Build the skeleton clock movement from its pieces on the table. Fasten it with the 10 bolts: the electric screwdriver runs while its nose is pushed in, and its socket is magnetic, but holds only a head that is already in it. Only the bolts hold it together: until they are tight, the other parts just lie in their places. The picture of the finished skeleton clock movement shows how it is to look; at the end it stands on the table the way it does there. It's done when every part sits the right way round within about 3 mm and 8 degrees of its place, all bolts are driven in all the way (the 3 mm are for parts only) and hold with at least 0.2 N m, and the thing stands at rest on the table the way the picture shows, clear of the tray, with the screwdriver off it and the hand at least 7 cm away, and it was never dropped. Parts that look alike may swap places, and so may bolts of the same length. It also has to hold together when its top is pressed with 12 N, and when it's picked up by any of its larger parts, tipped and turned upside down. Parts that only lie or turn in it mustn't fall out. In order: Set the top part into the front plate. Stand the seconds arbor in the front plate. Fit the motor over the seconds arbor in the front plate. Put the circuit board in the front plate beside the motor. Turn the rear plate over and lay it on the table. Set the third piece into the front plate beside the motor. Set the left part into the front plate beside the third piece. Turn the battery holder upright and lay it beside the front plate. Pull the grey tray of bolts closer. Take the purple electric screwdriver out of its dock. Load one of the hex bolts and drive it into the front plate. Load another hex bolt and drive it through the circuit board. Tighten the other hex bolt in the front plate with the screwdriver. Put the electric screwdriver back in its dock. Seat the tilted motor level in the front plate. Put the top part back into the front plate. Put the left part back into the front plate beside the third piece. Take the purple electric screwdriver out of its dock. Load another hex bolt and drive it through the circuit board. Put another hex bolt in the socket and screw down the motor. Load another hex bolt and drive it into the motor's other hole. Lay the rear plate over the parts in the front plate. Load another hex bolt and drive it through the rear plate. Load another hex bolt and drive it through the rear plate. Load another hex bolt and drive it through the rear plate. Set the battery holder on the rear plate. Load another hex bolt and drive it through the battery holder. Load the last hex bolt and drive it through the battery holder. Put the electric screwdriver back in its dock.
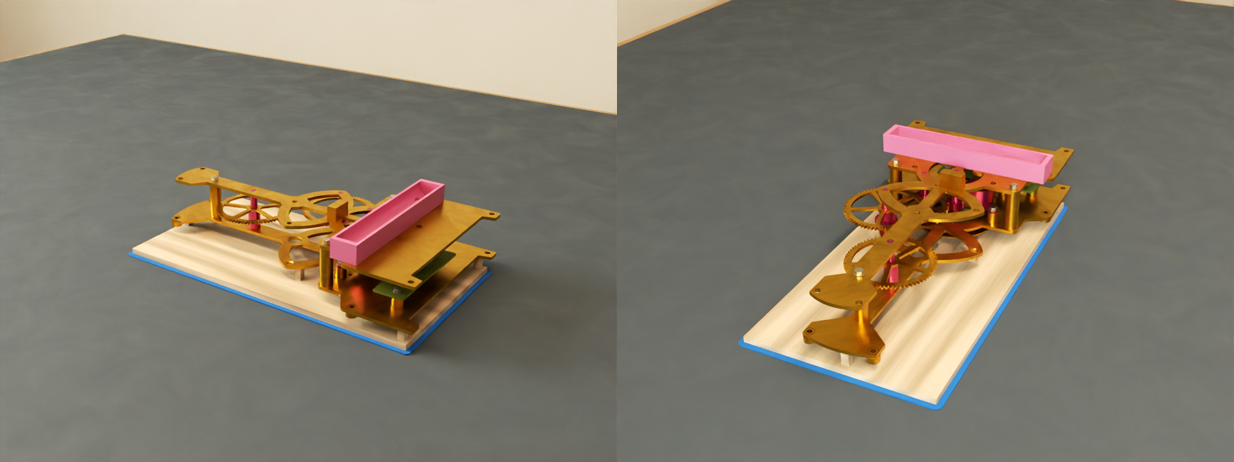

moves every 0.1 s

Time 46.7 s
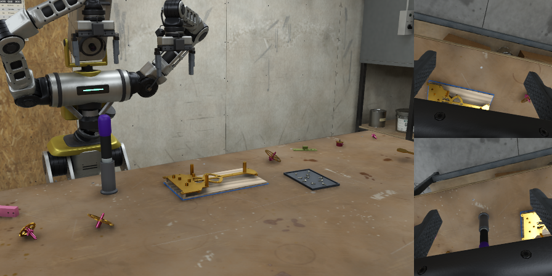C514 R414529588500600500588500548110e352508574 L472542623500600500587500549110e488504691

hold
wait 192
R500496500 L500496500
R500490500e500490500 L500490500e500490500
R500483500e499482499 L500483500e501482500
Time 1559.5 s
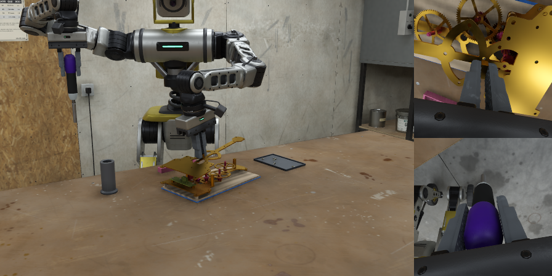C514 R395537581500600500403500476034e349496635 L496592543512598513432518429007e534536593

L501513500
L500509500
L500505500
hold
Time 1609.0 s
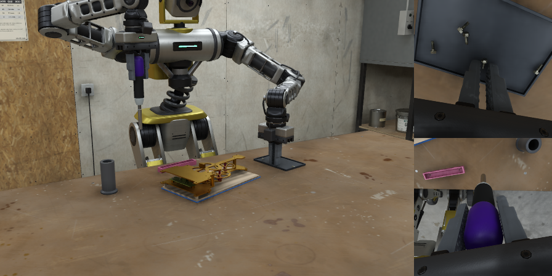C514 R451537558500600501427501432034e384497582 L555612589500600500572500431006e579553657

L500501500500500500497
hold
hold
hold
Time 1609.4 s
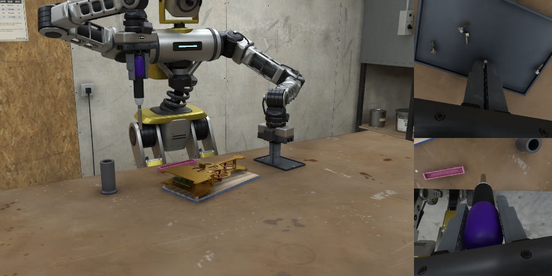C514 R451537558500600501427501432034e384497582 L555612589500600500572500431002e579553657

hold
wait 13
L501500500
R507499502500501500500 L500492499498505501500
R515498504 L498482499497512503500
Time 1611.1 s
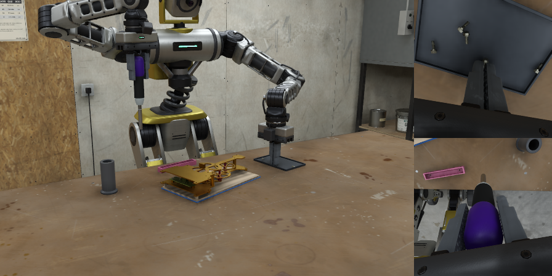C514 R451537558500600501427501432034e385497582 L555612589500600500572500430002e579553657

R522498506500502500500 L496482498494521506500
R524499507 L494490497492530509500
R526500508500502500500 L492495497491535511500
R528500509500503500500 L491496498490537511500
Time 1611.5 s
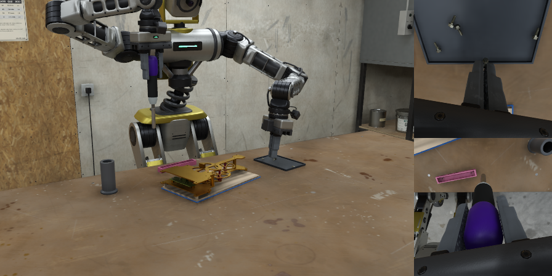C514 R462537561500600501425501434034e393493578 L553605587486599491536497407002e582551661

R530500509500503500500 L492496499489537510500
R530500509499503500500 L492496499488536509500
R530501509499503500500e525489495 L492496498485535508500
R530500509500503499500 L493495497481534507500
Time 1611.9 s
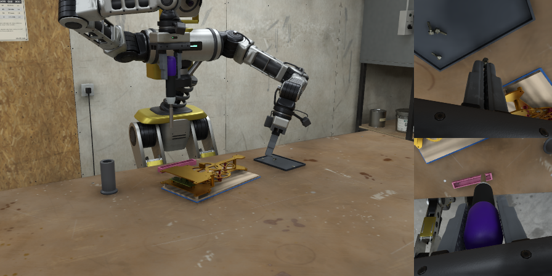C514 R475538565500600500422500438034e404489575 L549604587466593487484480403002e584552665

R530499509500503499500 L493495497479533507500
R530499509500503500500 L492495498479532507500
R531499509500503500500 L493495498479532506500
R531499509500503500500 L493495499478532506500
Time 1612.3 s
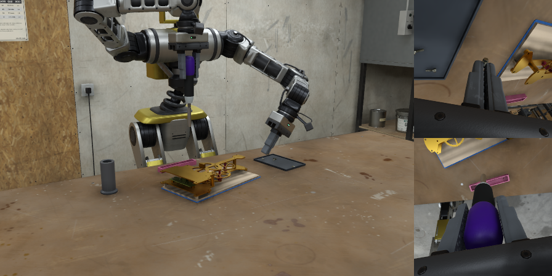C514 R489538569500600500419500441034e416487574 L546601586449583480447450432002e584554668

R530500509500503500500 L492494499475530505500
R530500508500503500500 L492494498472528504500
R530499508499503499500 L493494498471526504500
R531499508499502499500e529495505 L493494498470525504500
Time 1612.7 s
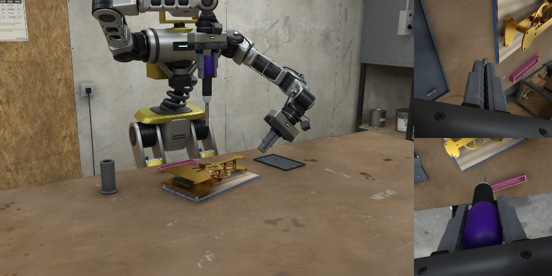C514 R502538573500600500416500445034e429485574 L543599585434570474432429483002e583558671

R530500509500502500500 L493494499469525503500
R530499510500503500500 L493494499469524503500
R529499509500503500500 L494494499468522503500
R528499508500503500500 L493493499466520502500
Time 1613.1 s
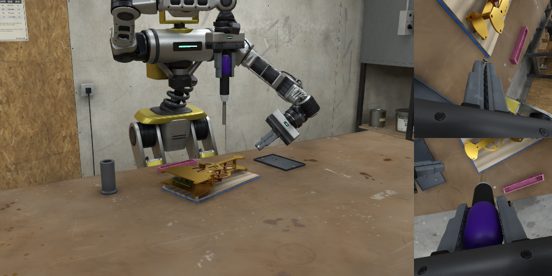C514 R515538577500600500414500448034e443484577 L540596584421553471439432540002e580563672

R526500509500503500500 L493493498465517501500
R525501509499502499500 L494493498464515501500
R521504507499502499500 L494493499463514501500
R517507504 L494493499464513502500
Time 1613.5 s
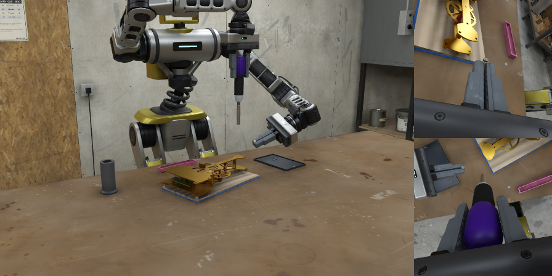C514 R526539580500600499412500452034e453485580 L537593584412535467455465582002e575568673

R513510503500501500500 L491494498468512502500
R508510502 L488495497474510501500
R504509501 L486494496483506500500
R502509500 L484495496493503500500
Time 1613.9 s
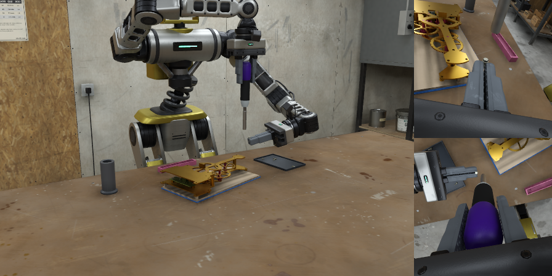C514 R530544581500600499412500453034e457488581 L532590582407521469468499595002e570572670

R501506500 L488497497
L495499499
hold
hold
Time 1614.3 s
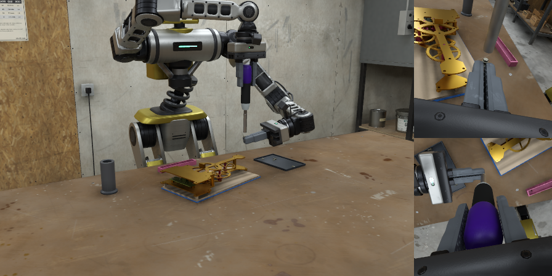C514 R530546581500600499412500453034e457489581 L529590582407520470469500595002e569572670

hold
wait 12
R500501501
R499503501
R499505501
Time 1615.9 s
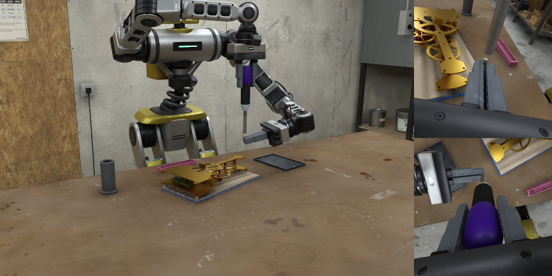C514 R530547581500600499412500453034e457489580 L529590582407520470469500595002e569572670

R500504500
R500505500
R500506500
R499507499
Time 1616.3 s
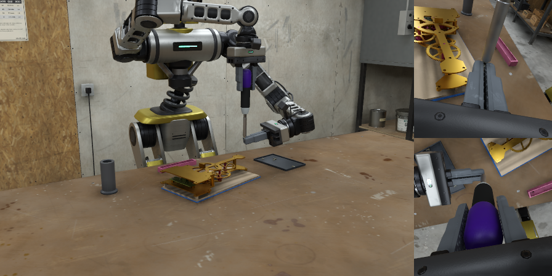C514 R530549581500600499412500453034e457490580 L529590582407521470469500595002e569572670

R499508499
R500508500 L500498500498500504500
L499496500496500509500
R501504500 L498496499495500513500
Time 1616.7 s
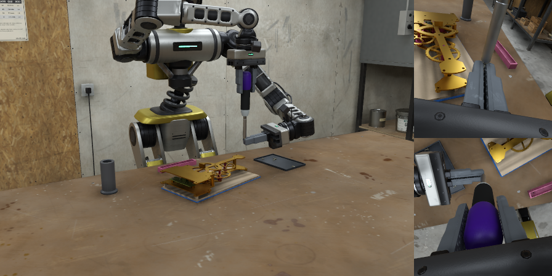C514 R530551581500600500412500453034e457491579 L529590582406513469469500595002e568574669

R502503500 L498496499495500514500
R501503501 L498497499497500510500
R499502502 L499497500498500505500
R497502502
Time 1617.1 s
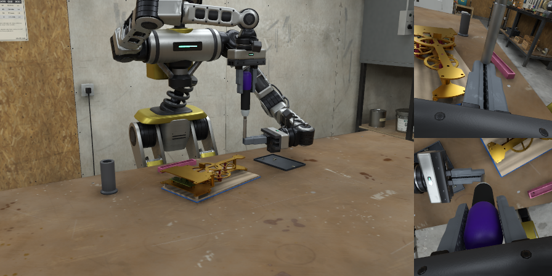C514 R530551582500600499412500453034e458491580 L529590582405500469469500595002e564576668

R497503500 L500498500500500501508
R498503498
R499503497
R501502498
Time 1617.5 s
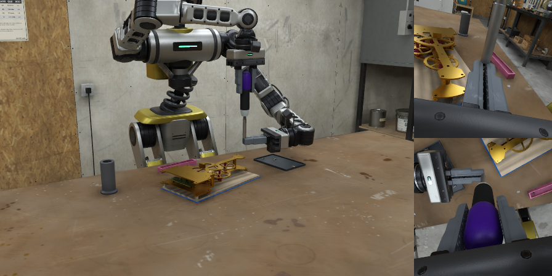C514 R530551581501600500412501452034e457491579 L529590582405501469469500595003e564575668

R503503499 L500498500
R502503500
R500503501
R498499501
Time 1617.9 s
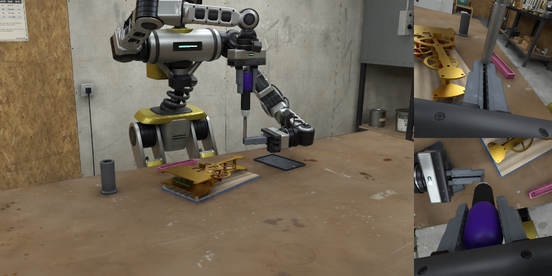C514 R530551581500600500412500452034e458491580 L529590582405501469469500595003e564575667

R499495501
R500494501
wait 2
L500503500500500499508
hold
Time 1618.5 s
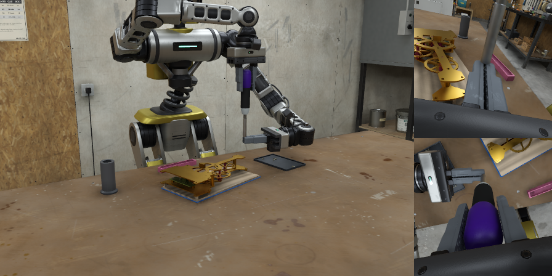C514 R530549581500600499412500453034e458490580 L529589581405500469469500595002e564576667

L500502501
hold
hold
hold
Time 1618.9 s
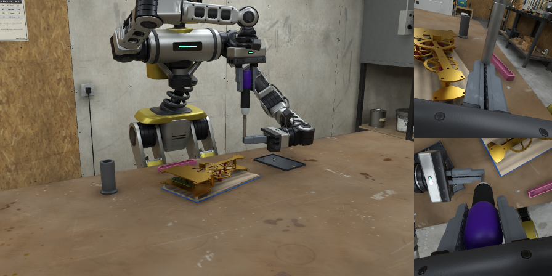C514 R530550581500600499412500453034e458490580 L529589582405500469469501595002e564576668

hold
hold
hold
hold
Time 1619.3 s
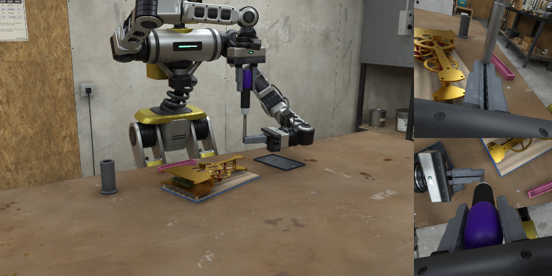C514 R530549581500600499412500453034e457490580 L529589582405500469469501595002e564576668

L500502500501500500518
hold
hold
hold
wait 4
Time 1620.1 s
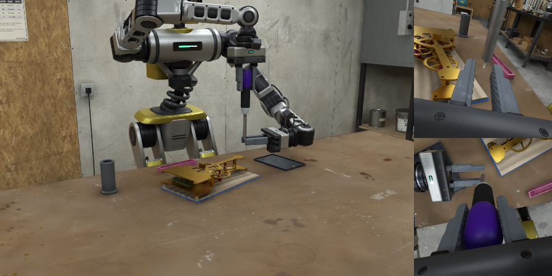C514 R530549581500600499412500453034e457490580 L529590582405500469469500595020e564576667

hold
hold
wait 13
R499498499 L502500501500500500497
R497495498 L513500507503499500500
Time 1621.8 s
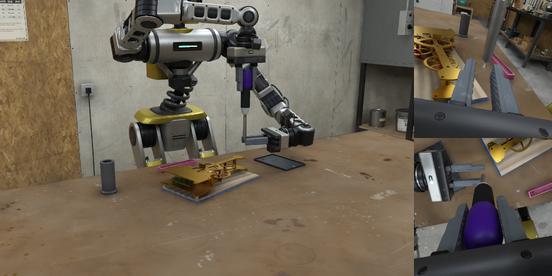C514 R530549581500600499412500453034e457490580 L529590582405500469469500595017e564575667

R494491496 L524500513508498499497
R493489495 L524499520520497498500
R493489494 L518497524531496498497
R491492493 L514497527536495497500
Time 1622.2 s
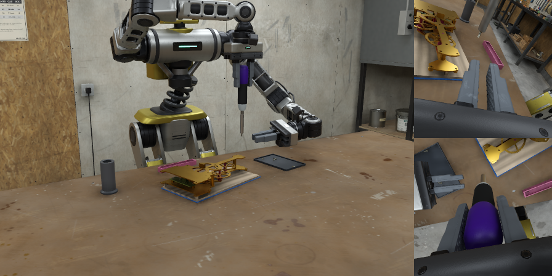C514 R527545579500600499412500453034e455489579 L538589590407512466464474590011e572573677

R488496490 L513498527537495497500
R485500488e486497495 L513498527537493498500
R483502487 L513497528536490498500
R482502488 L513498528535488497500
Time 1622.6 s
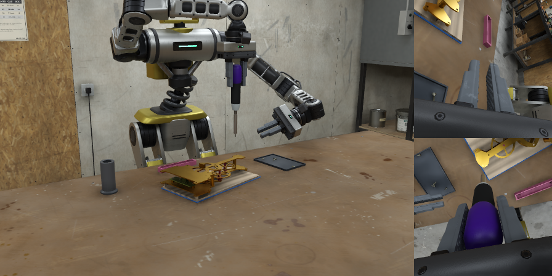C514 R521545574500600499412500453034e448488577 L544588602411533468454434559011e583563690

R482503487 L514498527535486496500
R483503487 L514497526535484496500
R483502487 L513497528534483497500
R483502486 L513497528532481496500
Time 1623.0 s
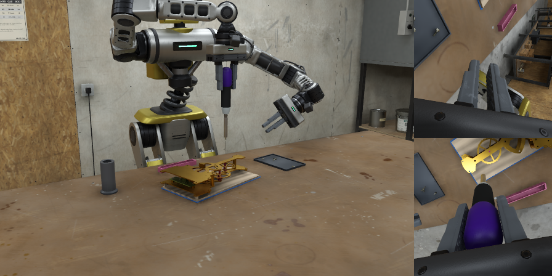C514 R513547568500600499412500453034e441489574 L550587613421554471442419507011e590551701

R482502486 L514496527531479495500
R482502486 L515496527530478495500
R482502486500501500500 L515497526529477495500
R482502486 L512499520528475495500
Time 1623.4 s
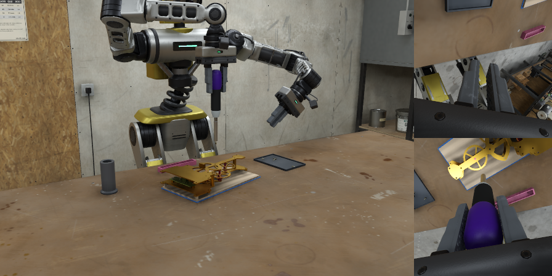C514 R506548562501600499412500453034e434490572 L556586625435572476443432453011e593538710

R483502487 L508502512527474495500
R483502487 L504506497524472494500
R484502487 L500510484522470492500
R484502487 L497512476521470492500
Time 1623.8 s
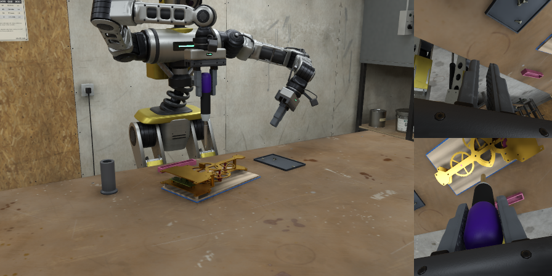C514 R498549556501600499412500453034e427492571 L558588625451585481467462414011e594538707

R485503488 L497512474521469492500
R485502488 L497511473519468491500
R486501489 L497510474517467491500
R487501490e491499501 L497511474514466490500
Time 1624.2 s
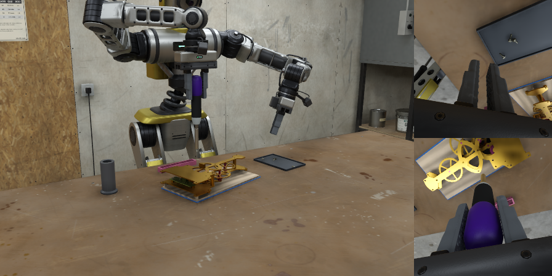C514 R492551551501600499412500453034e422493571 L557593613470595488509490401011e593545689

R489502491 L497512473512465489500
R490501491 L497511474510465489500
R491502493 L498510476509467489500
R494504496 L498510479508471490500
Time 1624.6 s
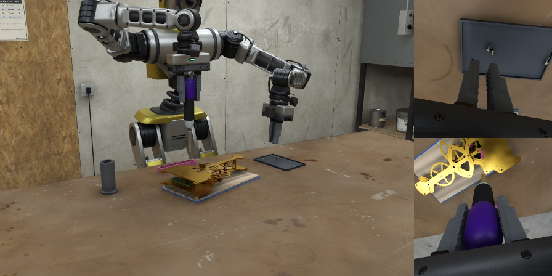C514 R488552548500600499412500453034e419494571 L556597603489599493551500414011e588550672

R498505497 L497511484507477492500
R499505498 L498513491504486495500
R499504499 L499515497501494498500
R499502500 L500510500500498499500
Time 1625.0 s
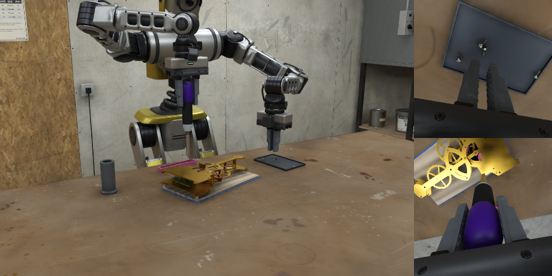C514 R486554546501600499412500453034e418495570 L555604597500600500574500433011e583553664

L500504500
hold
R500499500
hold
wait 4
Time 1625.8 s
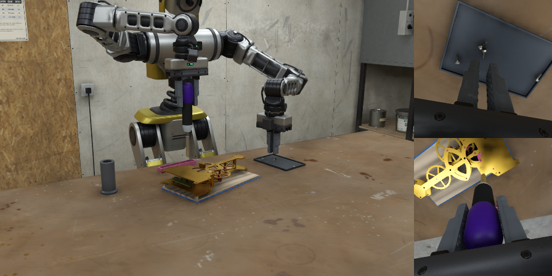C514 R486555546500600499412500453034e418495570 L555605597500600500574500433011e583553664

hold
hold
hold
hold
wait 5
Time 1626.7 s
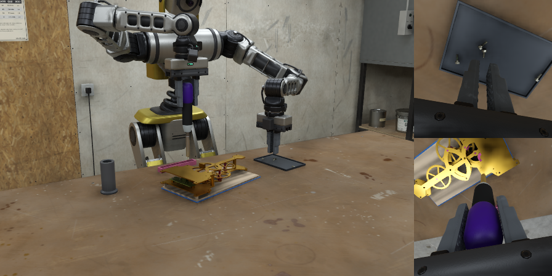C514 R486555546500600499412500453034e418495570 L555605597500600500574500433011e583553664

hold
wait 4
R499500500 L500501500
R499503501 L501508500500499500500
R498506502 L501515501500498500500
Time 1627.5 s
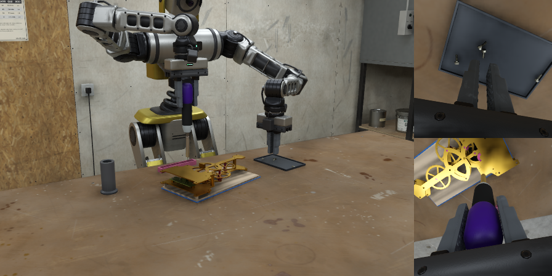C514 R486555546500600499412500453034e418495570 L555606597500600500575500433011e582554664

R499507502 L500515501
R500505501 L499512501
R500503500 L500508500
R500502500 L500505500
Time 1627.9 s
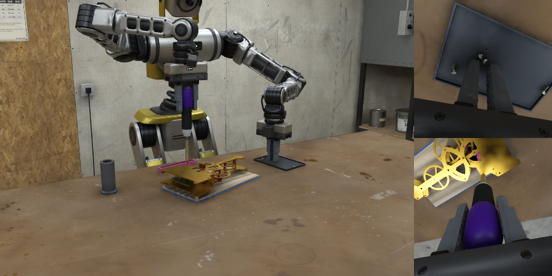C514 R486558547500600499412500453034e417496570 L555611598500600500575500434011e582556665

R500502500 L500503500
R500502500 L500501500500500500497
R500503500 L500501500500500500508
R500503500 L500501500500500500497
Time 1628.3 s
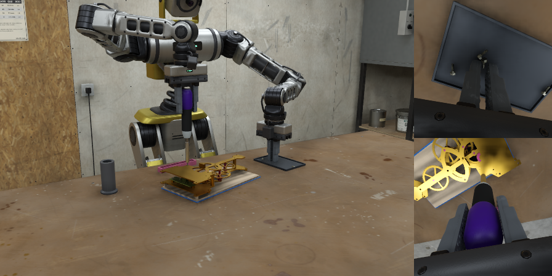C514 R486559547501600499412500453034e417497570 L555612597500600500575500434008e581556665

L500501500500500500497
R500500500
hold
L500501500500500500508
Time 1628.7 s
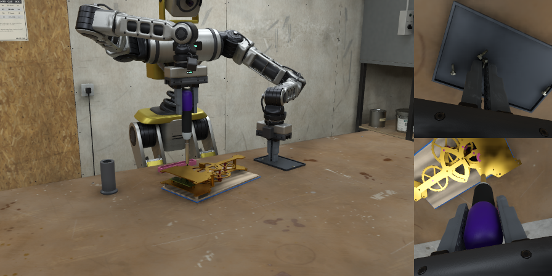C514 R486560547500600499412500453034e417497570 L555612597500600500575500434002e581556665

L500501500500500501497
L500501501500500501497
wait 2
L500501500
hold
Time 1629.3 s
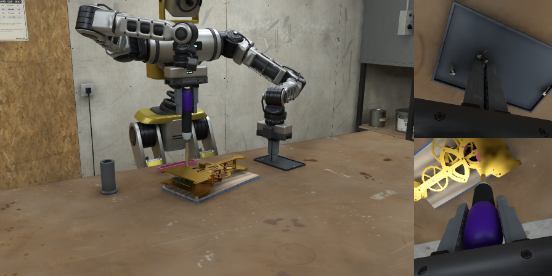C514 R486560547500600499412500453034e417497570 L555612597500600500575500434002e581556665

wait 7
R500500501
R500501501
R500501500
R500501500
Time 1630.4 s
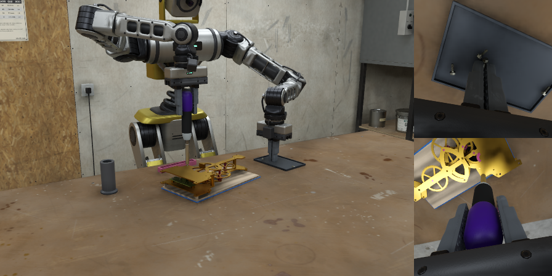C514 R486561547500600499412500453034e417497570 L555612597500600500575500434002e581556665

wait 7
R500501500
R500502500
R500504500
R499505500
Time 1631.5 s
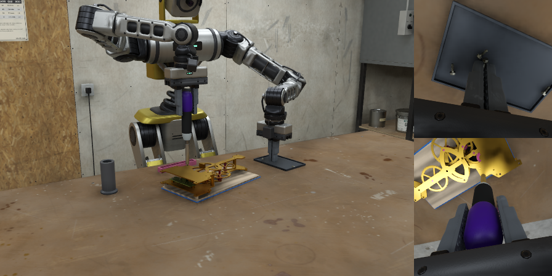C514 R486561547500600499412500453034e417498570 L555612597500600500575500434002e581556665

R499505500
hold
R500505500
hold
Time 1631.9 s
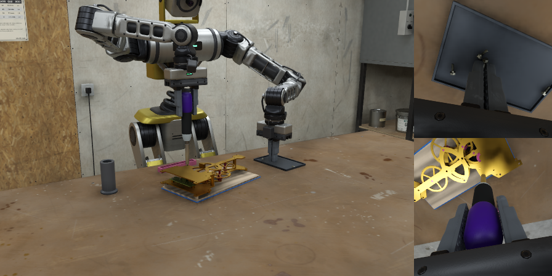C514 R486562547501600499412500453034e417498570 L555612597500600500575500434002e581556665

hold
hold
hold
L500501500
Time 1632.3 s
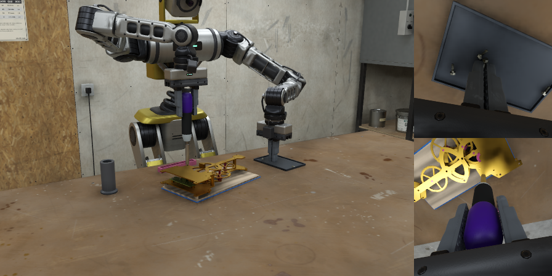C514 R486562547501600499412500453034e417498569 L555612597500600500575500434002e581556665

R500505499
hold
R500504500
hold
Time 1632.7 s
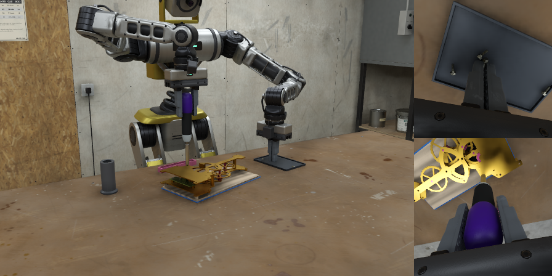C514 R486562547500600499412500453034e417498569 L555612597500600500575500434002e581556665

hold
hold
hold
hold
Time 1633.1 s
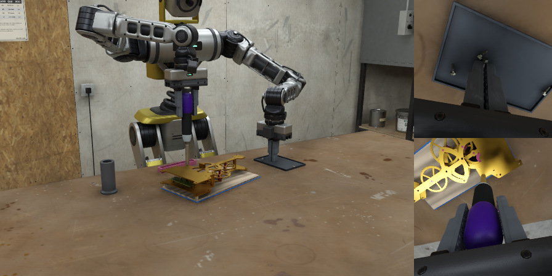C514 R486562547500600499412500453034e417498569 L555612597500600500575500434002e581556665

hold
hold
hold
hold
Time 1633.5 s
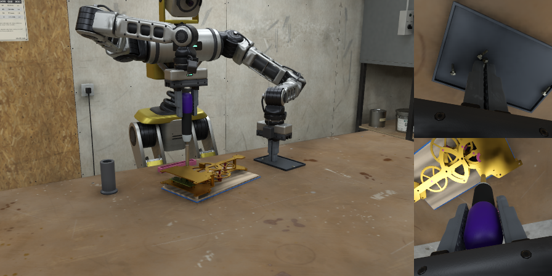C514 R486562547500600499412500453034e417498569 L555612597500600500575500434002e581556665

hold
hold
hold
L500498500500501500500
